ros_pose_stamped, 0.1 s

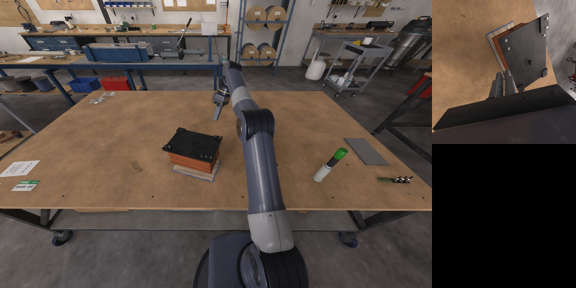R 630 153 270, -27 31 -91, -86 34 38, 6. Base. Head 0 45. Camera 23 154 698, 70 0 -71, 0 -100 0
pose: {position: {x: 0.6299, y: 0.1533, z: 0.2704}, orientation: {x: 0.533, y: -0.819, z: -0.210, w: 0.029}}
gripper: {position: 0.0059}
base: {forward: 0.0000, left: 0.0000, turn_left: 0.000}
head: {pan: -0.001, tilt: 0.792}

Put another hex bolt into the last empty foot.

pose: {position: {x: 0.6267, y: 0.2048, z: 0.2797}, orientation: {x: 0.611, y: -0.752, z: -0.246, w: -0.032}}
gripper: {position: 0.0000}
base: {forward: -0.0001, left: 0.0001, turn_left: 0.000}
